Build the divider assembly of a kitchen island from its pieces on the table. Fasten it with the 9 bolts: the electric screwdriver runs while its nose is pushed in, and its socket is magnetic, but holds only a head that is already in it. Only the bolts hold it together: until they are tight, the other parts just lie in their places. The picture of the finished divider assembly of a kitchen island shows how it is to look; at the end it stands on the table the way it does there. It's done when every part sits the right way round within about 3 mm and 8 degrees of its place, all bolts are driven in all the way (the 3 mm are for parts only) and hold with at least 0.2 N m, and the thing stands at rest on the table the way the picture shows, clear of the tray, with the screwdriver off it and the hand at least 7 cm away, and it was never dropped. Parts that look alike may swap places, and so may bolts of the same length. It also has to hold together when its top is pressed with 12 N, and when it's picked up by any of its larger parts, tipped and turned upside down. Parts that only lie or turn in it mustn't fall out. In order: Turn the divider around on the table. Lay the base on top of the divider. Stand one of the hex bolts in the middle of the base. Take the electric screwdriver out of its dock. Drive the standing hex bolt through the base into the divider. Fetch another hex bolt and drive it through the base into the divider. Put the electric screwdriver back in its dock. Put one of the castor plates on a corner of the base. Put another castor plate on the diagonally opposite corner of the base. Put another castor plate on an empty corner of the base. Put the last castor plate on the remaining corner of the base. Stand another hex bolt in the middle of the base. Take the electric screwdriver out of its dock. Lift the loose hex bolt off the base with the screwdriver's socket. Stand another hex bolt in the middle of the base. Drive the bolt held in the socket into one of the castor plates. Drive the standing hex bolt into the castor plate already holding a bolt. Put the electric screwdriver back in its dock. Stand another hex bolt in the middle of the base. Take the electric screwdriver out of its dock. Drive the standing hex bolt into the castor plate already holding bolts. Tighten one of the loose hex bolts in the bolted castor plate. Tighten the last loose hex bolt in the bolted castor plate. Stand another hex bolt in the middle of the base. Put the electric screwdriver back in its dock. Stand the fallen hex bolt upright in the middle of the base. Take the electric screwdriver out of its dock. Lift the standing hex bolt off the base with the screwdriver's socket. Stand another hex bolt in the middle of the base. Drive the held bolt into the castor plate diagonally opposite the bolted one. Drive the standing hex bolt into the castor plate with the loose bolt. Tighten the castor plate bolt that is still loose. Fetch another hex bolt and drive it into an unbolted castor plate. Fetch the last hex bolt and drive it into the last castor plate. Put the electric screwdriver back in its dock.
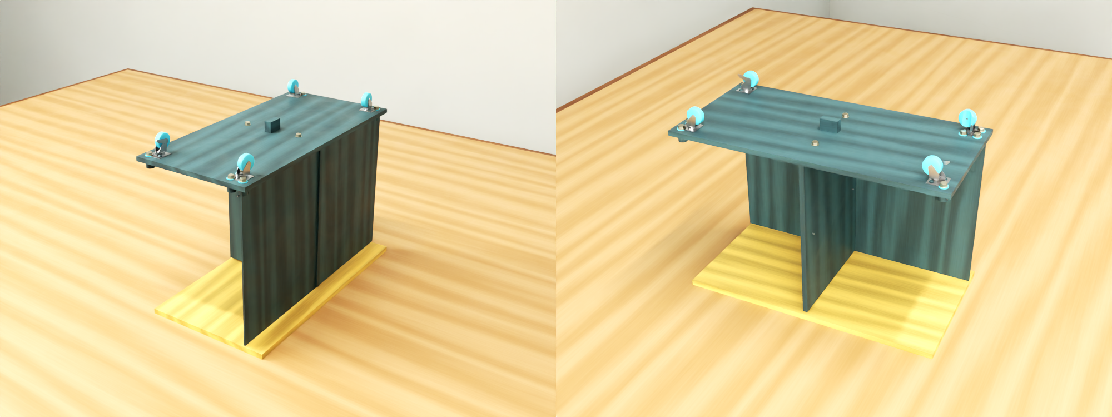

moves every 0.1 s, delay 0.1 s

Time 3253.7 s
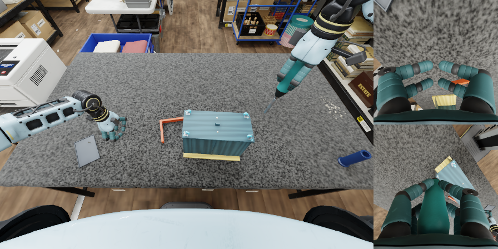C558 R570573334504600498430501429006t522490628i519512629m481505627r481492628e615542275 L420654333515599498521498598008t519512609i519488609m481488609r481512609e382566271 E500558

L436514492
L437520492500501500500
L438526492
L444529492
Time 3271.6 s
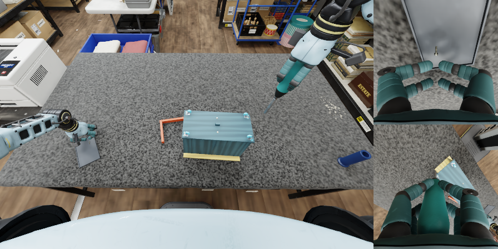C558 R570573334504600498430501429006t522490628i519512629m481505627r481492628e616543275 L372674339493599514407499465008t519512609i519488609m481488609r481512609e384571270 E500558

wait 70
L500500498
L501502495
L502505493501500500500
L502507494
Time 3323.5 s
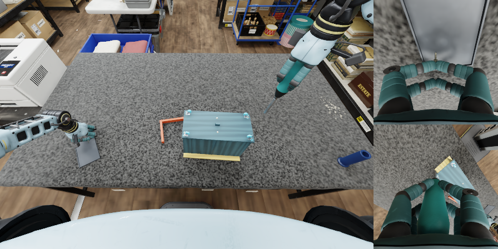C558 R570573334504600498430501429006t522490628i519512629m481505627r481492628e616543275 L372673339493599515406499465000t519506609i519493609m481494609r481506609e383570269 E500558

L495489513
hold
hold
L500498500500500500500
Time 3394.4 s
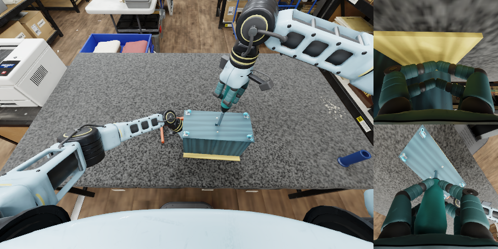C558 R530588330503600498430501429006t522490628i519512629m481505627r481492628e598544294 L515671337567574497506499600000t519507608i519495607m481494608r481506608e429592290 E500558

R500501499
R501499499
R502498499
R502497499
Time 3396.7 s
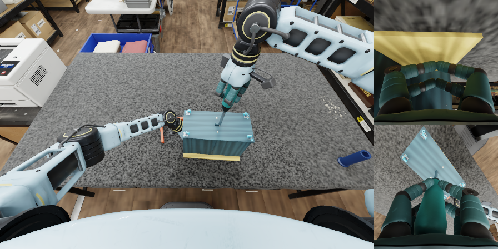C558 R531586330504600498430501429006t522490628i519512629m481505627r481492628e598544293 L515671336567574497506499600000t519507608i519495607m481494608r481506608e429592290 E500558

R517481487502500498500
R524484482503500498500
R524487481503500498500
R518491485
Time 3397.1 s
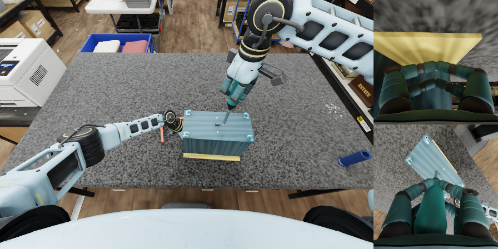C558 R535581327505600500430503429006t523490628i519512629m481505627r481492628e602542290 L515671336567574497506499600000t519507608i519495607m481494608r481506608e429592289 E500558

hold
hold
hold
hold
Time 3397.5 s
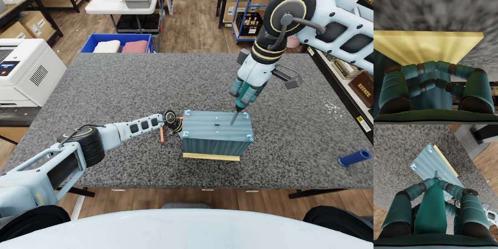C558 R539579324506600501430505429006t522490628i519512629m481505627r481492628e605542287 L515671336567574497506499600000t519507608i519495607m481494608r481506608e429592290 E500558

hold
hold
hold
hold
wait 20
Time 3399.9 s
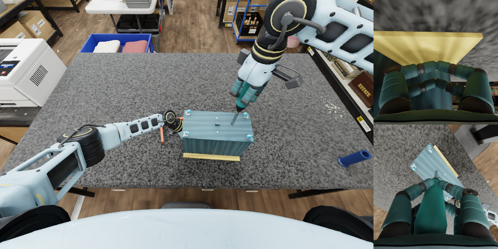C558 R539579324506600501430505429006t523490628i519512629m481505627r481492628e605542287 L515671336567574497506499600000t519507608i519495607m481494608r481506608e429592290 E500558

hold
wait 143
R500498498
R505497495
R513496491
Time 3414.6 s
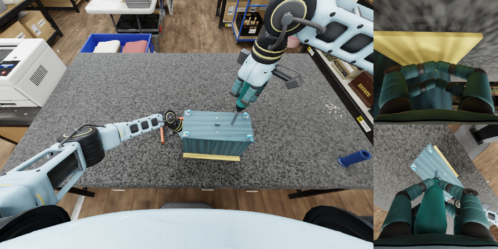C558 R539579324506600501430505429006t523490628i519512629m481505627r481492628e605542287 L515671336567574497506499600000t519507608i519495607m481494608r481506608e429592290 E500558

R524495486
R533494481
R537496478
R537498477500501499500
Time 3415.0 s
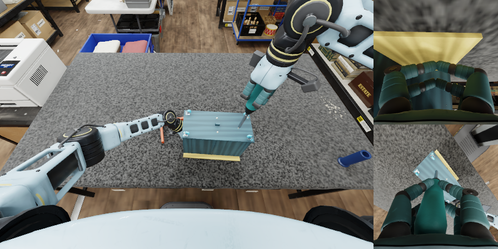C558 R547578320506600501430505429006t523490628i519512629m481505627r481492628e610542282 L515671336567574497506499600000t519507608i519495607m481494608r481506608e429592290 E500558

R532500480
R526501484
R516501489
R508500493
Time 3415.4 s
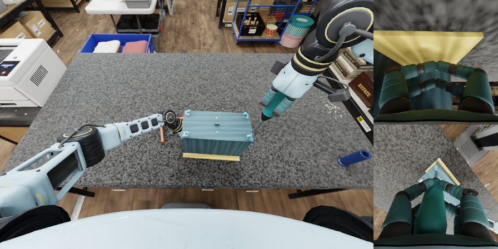C558 R557579314506600502429506430006t523490628i519512629m481505627r481492628e617543271 L515671337567574497506499600000t519507608i519495607m481494608r481506608e429592290 E500558

hold
hold
hold
hold
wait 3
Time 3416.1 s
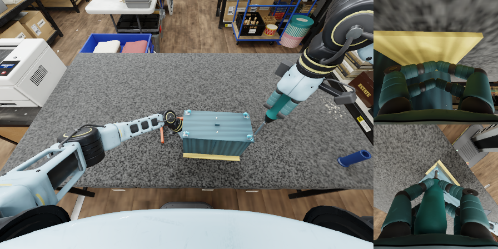C558 R559579313507600501429505430006t523490628i519512629m481505627r481492628e619544269 L515671336567574497506499600000t519507608i519495607m481494608r481506608e429592290 E500558

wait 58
R499500499
R500504498
R501509497
R501512497
R500513498
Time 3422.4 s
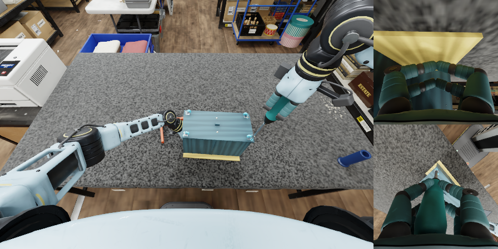C558 R559581313506600501429505430006t523490628i519512629m481505627r481492628e619544268 L515671336567574497506499600000t519507608i519495607m481494608r481506608e429592290 E500558

R498511499
R497509500
hold
hold
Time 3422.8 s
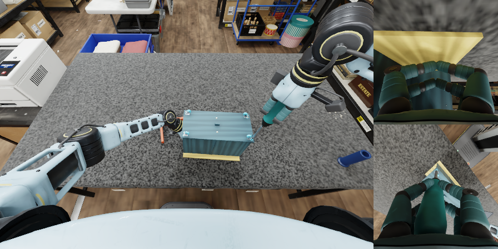C558 R559585313507600501429505430006t523490628i519512629m481505627r481492628e620545267 L515671336567574497506499600000t519507608i519495607m481494608r481506608e429592290 E500558

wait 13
R499499498
R499500498
hold
R498500498
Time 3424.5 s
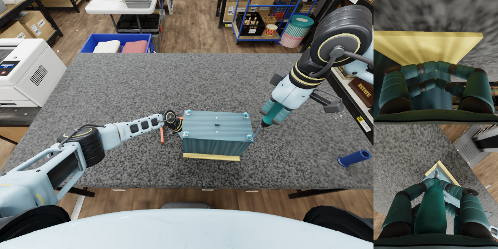C558 R559586313507600501429505430006t523490628i519512629m481505627r481492628e620546267 L515671336567574497506499600000t519507608i519495607m481494608r481506608e429592290 E500558

hold
hold
R499499499
hold
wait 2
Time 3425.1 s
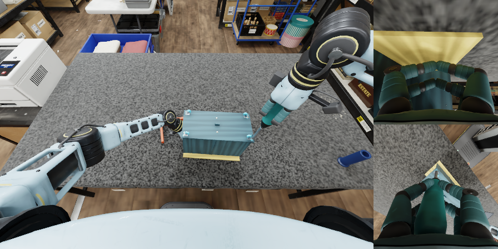C558 R559586313507600501429505430006t523490628i519512629m481505627r481492628e620546267 L515671336567574497506499600000t519507608i519495607m481494608r481506608e429592290 E500558

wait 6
R498497498
hold
hold
hold
hold
hold
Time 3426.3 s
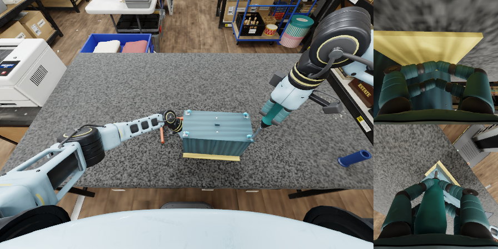C558 R559586313507600501429505430006t523490628i519512629m481505627r481492628e620546267 L515671336567574497506499600000t519507608i519495607m481494608r481506608e429592290 E500558

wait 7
R499498499
hold
hold
hold
hold
hold
R499499499
hold
hold
R499498499
hold
hold
hold
hold
hold
hold
R498499499
R498500499
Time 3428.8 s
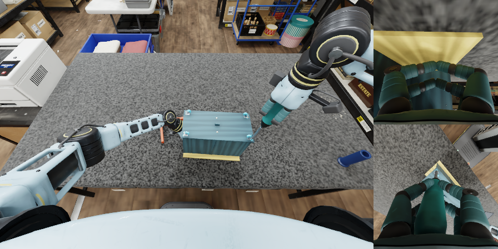C558 R559586313507600501429505430006t523490628i519512629m481505627r481492628e620546267 L515671336567574497506499600000t519507608i519495607m481494608r481506608e429592290 E500558

R499501498
hold
hold
hold
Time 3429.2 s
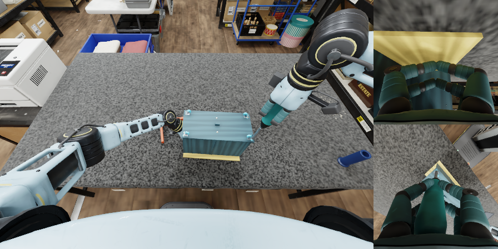C558 R559587313507600501429505430006t523490628i519512629m481505627r481492628e620546267 L515671336567574497506499600000t519507608i519495607m481494608r481506608e429592290 E500558

hold
hold
hold
hold
hold
hold
hold
hold
hold
hold
R498499499
hold
hold
R499499499
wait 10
R499499498
R499500499
hold
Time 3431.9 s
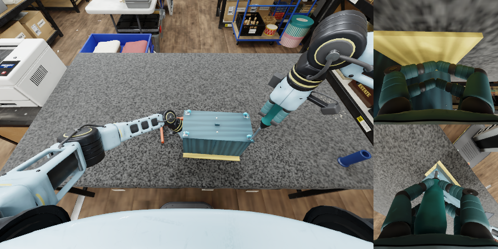C558 R559587313507600501429505430006t523490628i519512629m481505627r481492628e620546267 L515671336567574497506499600000t519507608i519495607m481494608r481506608e429592290 E500558

R498500499
hold
hold
hold
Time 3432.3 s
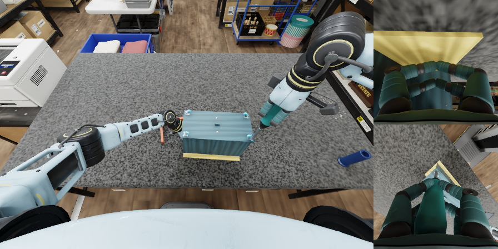C558 R559588313507600501429505430006t523490628i519512629m481505627r481492628e620546267 L515671336567574497506499600000t519507608i519495607m481494608r481506608e429592290 E500558

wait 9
R499497498
hold
hold
R499498499
hold
hold
hold
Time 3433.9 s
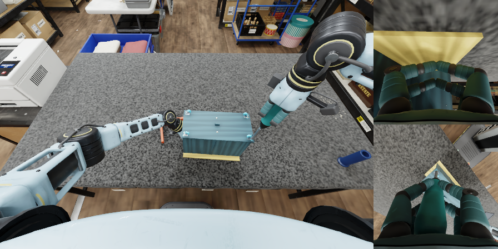C558 R559588313507600501429505430006t523490628i519512629m481505627r481492628e620546267 L515671336567574497506499600000t519507608i519495607m481494608r481506608e429592290 E500558

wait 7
R499499498
R499500498
R499501498
hold
hold
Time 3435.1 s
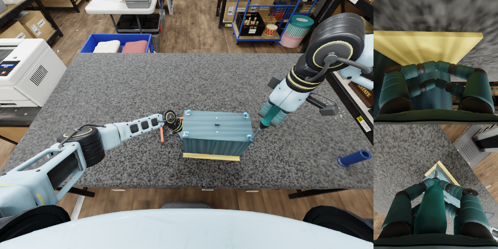C558 R559588313507600501429506430006t523490628i519512629m481505627r481492628e620546267 L515671336567574497506499600000t519507608i519495607m481494608r481506608e429592290 E500558

hold
hold
hold
hold
hold
hold
hold
hold
hold
hold
hold
R499499499
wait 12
L499501499
L499503499
L500505499
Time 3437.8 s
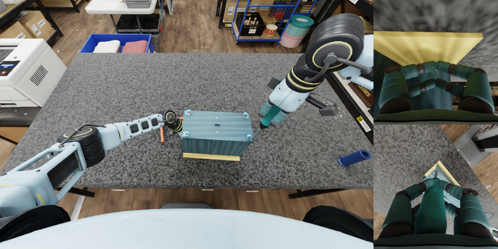C558 R559588313507600501429505430006t523490628i519512629m481505627r481492628e620547267 L515671337567574497506499600000t519507608i519495607m481494608r481506608e429592290 E500558

L500507499
L499507499
L499508499
L498509498
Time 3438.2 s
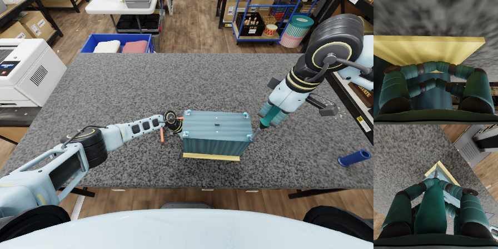C558 R559588313507600501429506430006t523490628i519512629m481505627r481492628e620547267 L515673337567574497506499600000t519506607i519495607m481494608r481506608e431593290 E500558

L498509498
L498507498
L497506498
hold
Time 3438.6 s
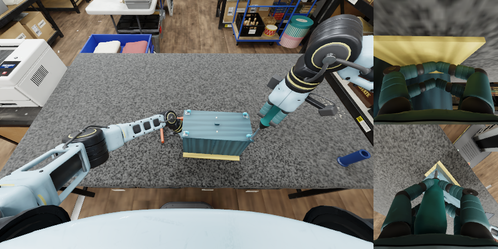C558 R559589314506600502429506430006t523490628i519512629m481505627r481492628e620547268 L515673338567574497506499600000t519506606i519495606m481494608r481506608e431593291 E500558

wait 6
L497505498
R498500499
R498502499 L497504498
R499503499
R499504499
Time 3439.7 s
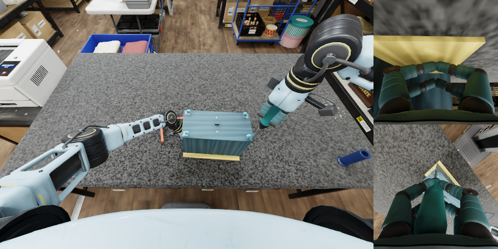C558 R559589314506600502429506430006t523490628i519512629m481505627r481492628e620547268 L515673337567574497506499600000t519506606i519495606m481494608r481506608e431593290 E500558

hold
R499503500 L498505498
hold
hold
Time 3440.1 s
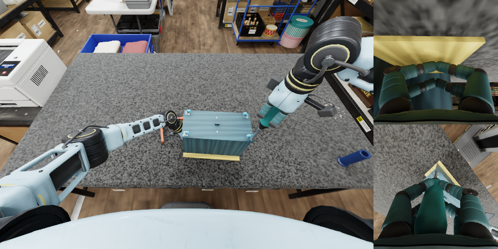C558 R559589314507600502429506430006t523490628i519512629m481505627r481492628e620547268 L516673337567574497506499600000t519506606i519495606m481494608r481506608e431593290 E500558

hold
hold
hold
hold
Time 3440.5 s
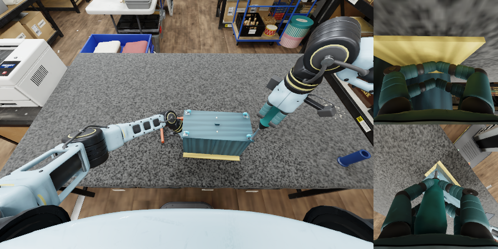C558 R559589314507600502429506430006t523490628i519512629m481505627r481492628e620547268 L516673337567574497506499600000t519506606i519495606m481494608r481506608e431593290 E500558

hold
hold
R499500499
R500499499
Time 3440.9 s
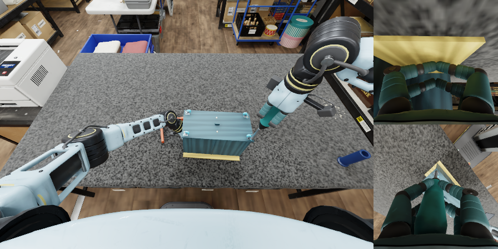C558 R559589314507600502429506430006t523490628i519512629m481505627r481492628e620547268 L516673337567574497506499600000t519506606i519495606m481494608r481506608e431593290 E500558

hold
R500499500
hold
hold
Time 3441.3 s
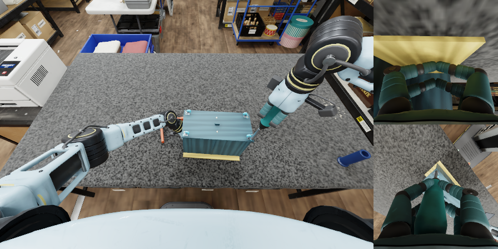C558 R559589314506600502429506430006t523490628i519512629m481505627r481492628e620547268 L516673337567574497506499600000t519506606i519495606m481494608r481506608e431593290 E500558

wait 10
R499501499
hold
R499502499
R499503500
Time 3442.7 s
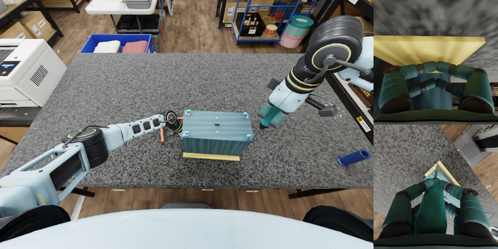C558 R559589314506600502429506430006t523490628i519512629m481505627r481492628e620547268 L516673337567574497506499600000t519506606i519495606m481494608r481506608e431593290 E500558

hold
hold
hold
hold
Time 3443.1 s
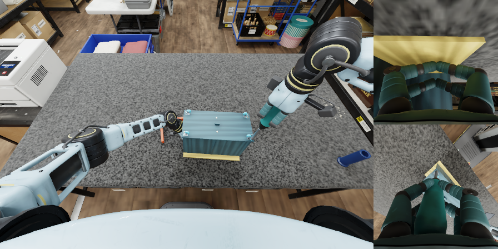C558 R559589314506600502429506430006t523490628i519512629m481505627r481492628e620547268 L516673337567574497506499600000t519506606i519495606m481494608r481506608e431593290 E500558

R499502500
hold
R499503499
R500502500499501500500
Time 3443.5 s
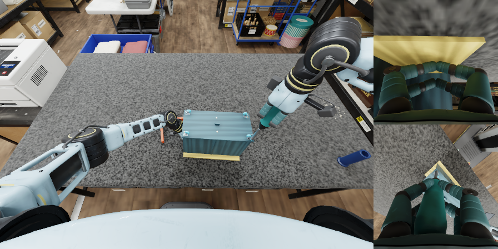C558 R559589314506600502429506430006t523490628i519512629m481505627r481492628e620547268 L516673337567574497506499600000t519506606i519495606m481494608r481506608e431593290 E500558

R500502500
hold
R499502500
hold
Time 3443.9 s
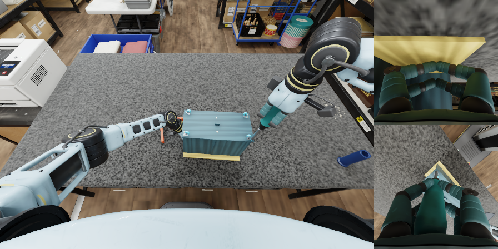C558 R559590314506600501429505430006t523490628i519512629m481505627r481492628e620547268 L516673337567574497506499600000t519506606i519495606m481494608r481506608e431593290 E500558

R499503500
hold
R498502499500501499500
R498502499
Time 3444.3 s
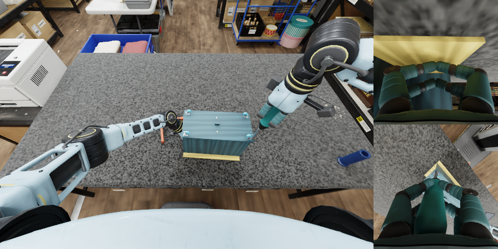C558 R559590314506600501428505430006t523490628i519512629m481505627r481492628e620547268 L516673337567574497506499600000t519506606i519495606m481494608r481506608e431593290 E500558

hold
hold
R499503499
hold
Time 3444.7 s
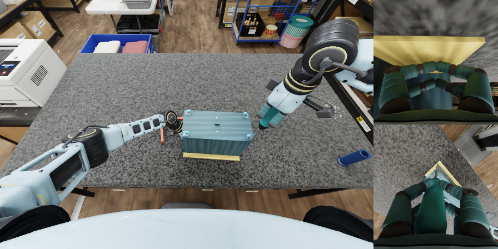C558 R559590314507600502428506431006t523490628i519512629m481505627r481492628e620547268 L516673337567574497506499600000t519506606i519495606m481494608r481506608e431593290 E500558

hold
hold
R500502500499501500500
hold
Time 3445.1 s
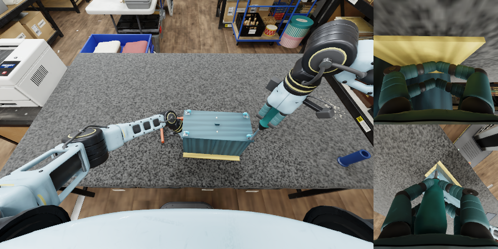C558 R559590314507600502428506431006t523490628i519512629m481505627r481492628e620547268 L516673337567574497506499600000t519506606i519495606m481494608r481506608e431593290 E500558

hold
R499503500
hold
R499498500
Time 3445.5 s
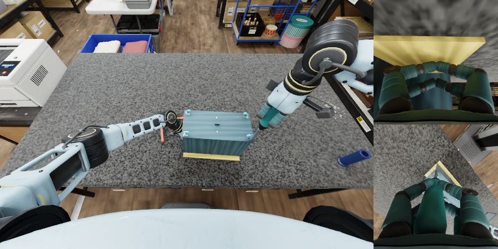C558 R559590314506600502428506431006t523489628i519511629m481505627r481493628e620547268 L516673337567574497506499600000t519506606i519495606m481494608r481506608e431593290 E500558

R499498500i500468479
R499499499500500500500
hold
hold
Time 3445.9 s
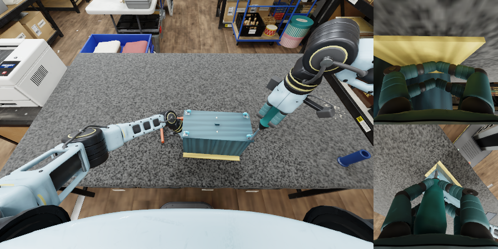C558 R559590314507600502427506431006t523489628i519511629m481505627r481492628e620547268 L516673337567574497506499600000t519506606i519495606m481494608r481506608e431593290 E500558

hold
R499495500
R499486500499498500500 L498505498499500499500
R500475501 L495503498
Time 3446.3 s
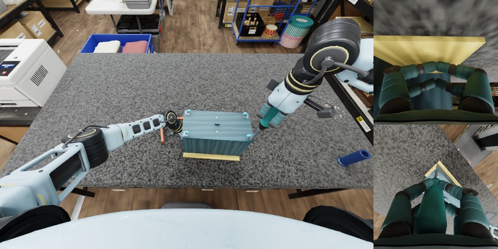C558 R559590314506600502428506431006t523489628i519511629m481505627r481492628e620547268 L516673337567574497506499600000t519506606i519495606m481494608r481506608e431593290 E500558

R501465501 L491498498
R504463508500499500500 L487495499
R509463521500499500500 L484493500
R515469534 L482491500
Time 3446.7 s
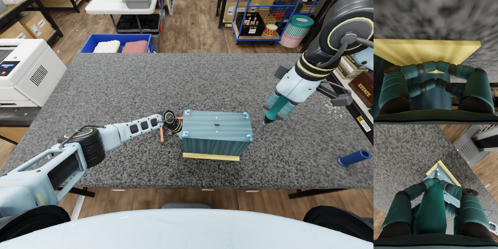C558 R560580315506600501429505430006t523489628i519511629m481505627r481492628e619545268 L513672337567574497505500600000t519507608i519495607m481494608r481506608e429592290 E500558

R522479543 L477490500
R524489544 L472489501
R521495538 L466487501
R514498527 L463486501
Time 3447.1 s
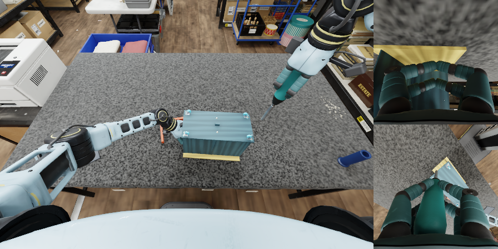C558 R567573328505600500429504429006t523489628i519511629m481505627r481492628e617543273 L506669337567574497505500600000t519507608i519495608m481494608r481506608e422591289 E500558

R507498515 L460486501
R502498506501499499500 L460487500
L461487501
L465485501500501503500t500498499i500503498m500504497r500496497
